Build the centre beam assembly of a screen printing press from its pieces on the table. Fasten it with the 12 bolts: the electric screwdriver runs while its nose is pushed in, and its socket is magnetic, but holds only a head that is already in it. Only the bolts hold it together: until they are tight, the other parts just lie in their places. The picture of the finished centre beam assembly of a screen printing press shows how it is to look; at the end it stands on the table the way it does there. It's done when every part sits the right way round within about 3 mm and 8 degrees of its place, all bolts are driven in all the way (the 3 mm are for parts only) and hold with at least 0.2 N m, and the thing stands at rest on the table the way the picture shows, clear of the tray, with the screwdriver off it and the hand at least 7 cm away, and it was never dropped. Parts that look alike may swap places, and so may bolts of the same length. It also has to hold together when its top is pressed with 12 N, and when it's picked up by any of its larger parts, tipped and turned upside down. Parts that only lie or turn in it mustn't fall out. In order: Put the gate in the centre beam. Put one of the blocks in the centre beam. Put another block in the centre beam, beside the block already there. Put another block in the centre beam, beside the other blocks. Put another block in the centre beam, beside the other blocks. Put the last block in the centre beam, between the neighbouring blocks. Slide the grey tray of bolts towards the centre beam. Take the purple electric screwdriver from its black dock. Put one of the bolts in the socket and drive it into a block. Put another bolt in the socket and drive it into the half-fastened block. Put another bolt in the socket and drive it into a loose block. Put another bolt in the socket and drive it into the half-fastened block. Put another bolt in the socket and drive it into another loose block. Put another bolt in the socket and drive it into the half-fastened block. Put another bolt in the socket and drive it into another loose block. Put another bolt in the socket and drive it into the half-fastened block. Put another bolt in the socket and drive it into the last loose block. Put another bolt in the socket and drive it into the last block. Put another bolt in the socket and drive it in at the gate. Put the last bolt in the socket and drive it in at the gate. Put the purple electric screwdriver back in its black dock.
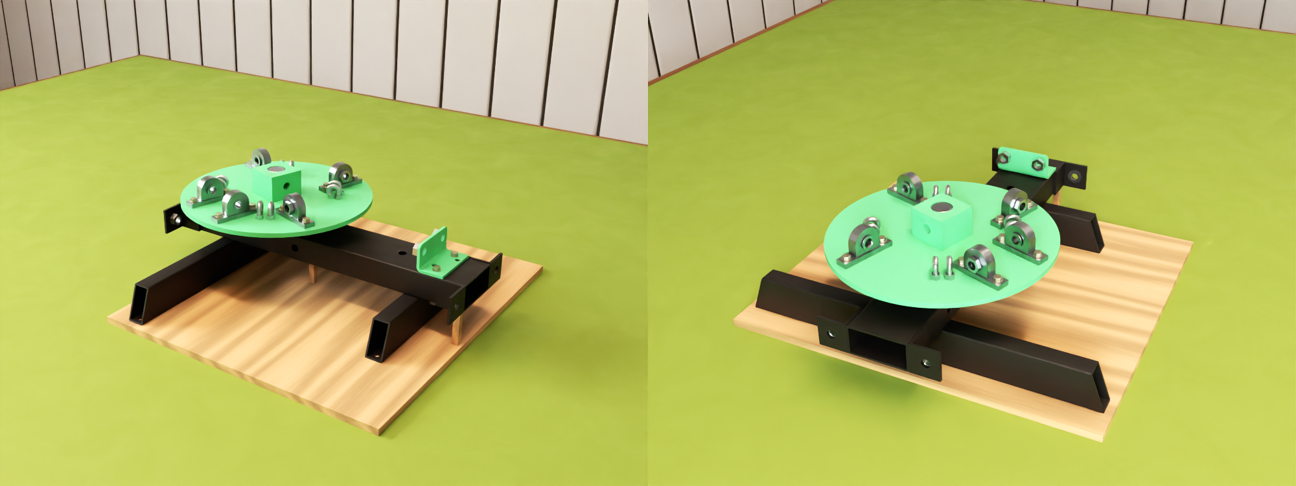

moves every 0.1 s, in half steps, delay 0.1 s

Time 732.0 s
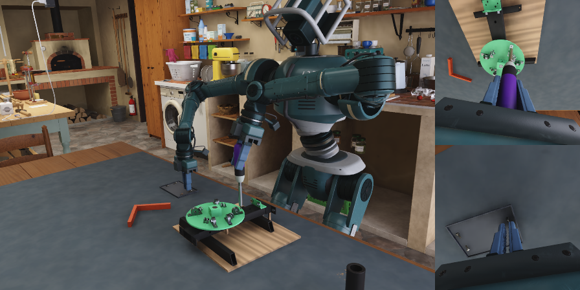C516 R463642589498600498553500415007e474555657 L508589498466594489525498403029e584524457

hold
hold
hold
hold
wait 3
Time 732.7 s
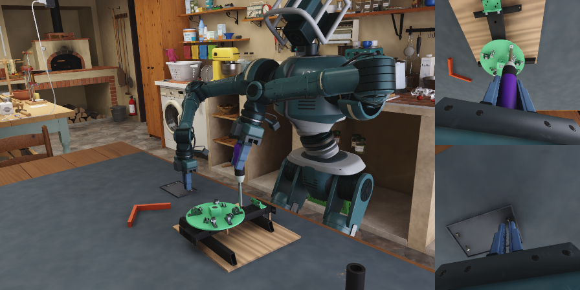C516 R463642589498600498553500415007e474555657 L508589498466594489525498403029e584524457

hold
hold
hold
hold
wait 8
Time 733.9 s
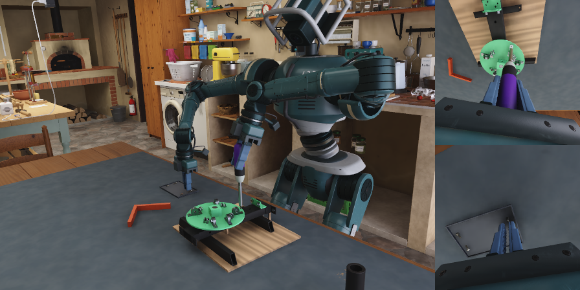C516 R463642589498600498553500415007e474555657 L508589498466594489525498403029e584524457

hold
hold
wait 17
R500502500 L500502500
R501506499 L501506501
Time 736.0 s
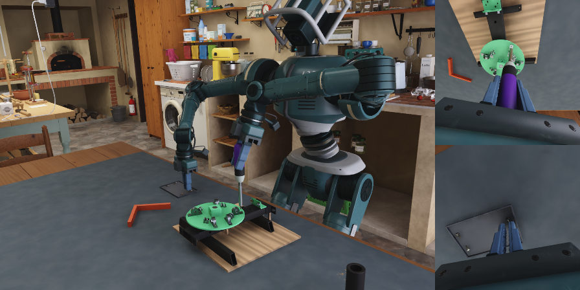C516 R463642589498600498553500415007e474555657 L508589498466594489525498403029e584524457

R501512499 L501508501
R500516497 L500508500
R499514499 L500508500
R501510499
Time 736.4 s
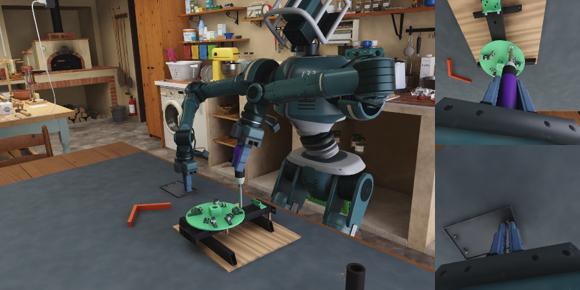C516 R463644588498600498553500415007e473556656 L508591498466594489525498403029e584525457

L500502503
L500502503
L500502500
R500502500 L501504499
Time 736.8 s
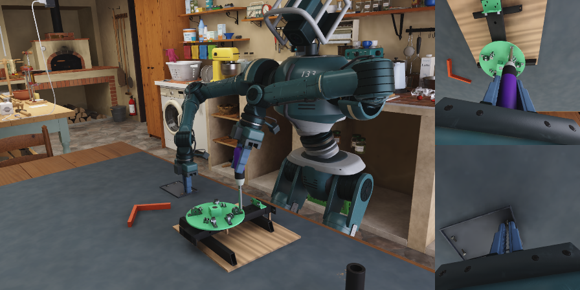C516 R463645588498600498553500415007e473557656 L507591498466594489525498403029e583526457

hold
L501506499
hold
R500502500500502500493
hold
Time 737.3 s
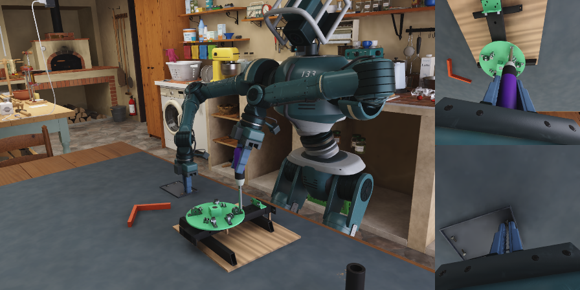C516 R463645588498600498553500415007e473557656 L508592498466593490525498403029e584526457

R500502500500500500500
hold
hold
hold
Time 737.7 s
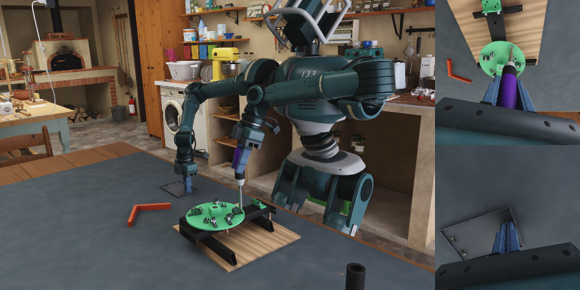C516 R463645588498600498552500415002e473557656 L508592498466593490525499403029e584526457

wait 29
L500502500
L500500500
L501498499
L501496499
hold
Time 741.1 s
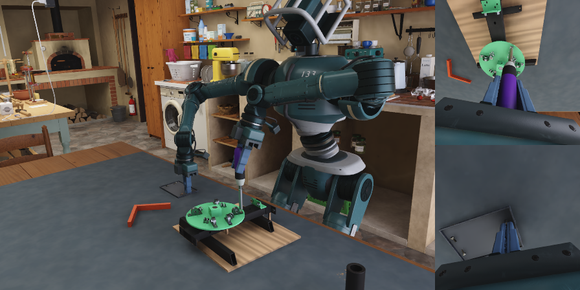C516 R463645588498600498552500415002e473557656 L508591498466594489525498403029e583526457

L500498500
hold
L500502500
L500502500
L500502500
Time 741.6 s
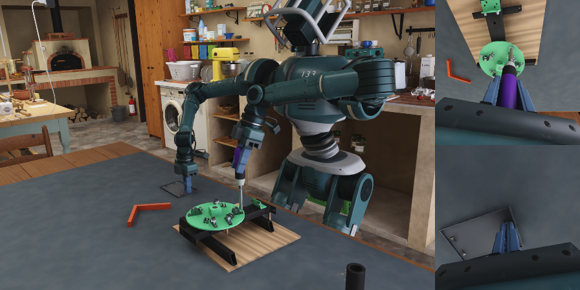C516 R463645588498600498552500415002e473557656 L508591498466594489525498403029e584526457

L501502499
L501502499
L501502499
L500502500
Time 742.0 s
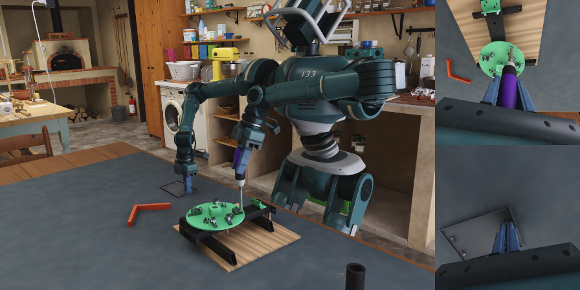C516 R463645588498600498552500415002e473557656 L508592498466593490525499403029e584526456

hold
L500500500
hold
hold
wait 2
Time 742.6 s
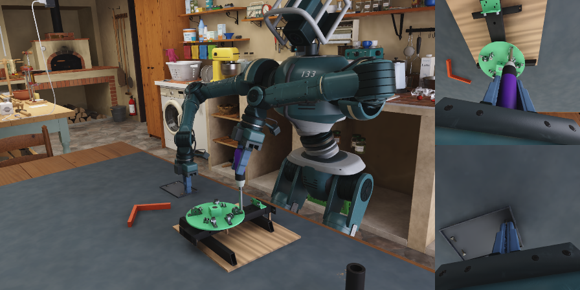C516 R463645588498600498552500415002e473557656 L508592498466593490525499403029e584526456

hold
R499496501 L500500500
R500488500
R505472494497506494500 L500504500
